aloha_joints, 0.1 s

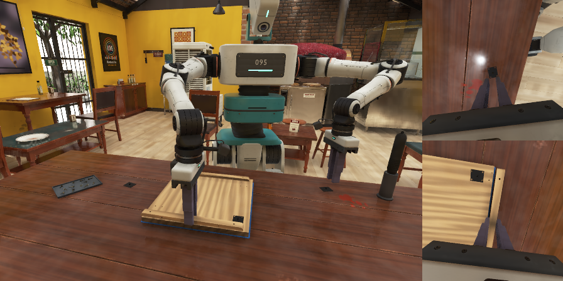R joints 83 21 -106 39 -79 73 -59, 625 -270 54, 0 0 -100, 97 -23 1, 19. L joints 86 53 -110 113 -102 69 -25, 400 237 50, 1 0 -100, -100 -4 -1, 20. Torso joints 372. Base. Camera 1149 -231 440, -95 3 -31, 3 100 1
[1.508, 0.927, -1.926, 1.973, -1.777, 1.213, -0.437, 0.15, 1.453, 0.370, -1.858, 0.684, -1.387, 1.272, -1.033, 0.15, 0.372, 0.000, 0.000, 0.000]

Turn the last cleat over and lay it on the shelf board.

[1.508, 0.927, -1.926, 1.973, -1.777, 1.213, -0.437, 0.15, 1.456, 0.393, -1.864, 0.735, -1.394, 1.262, -1.004, 0.00, 0.372, 0.000, 0.000, 0.000]
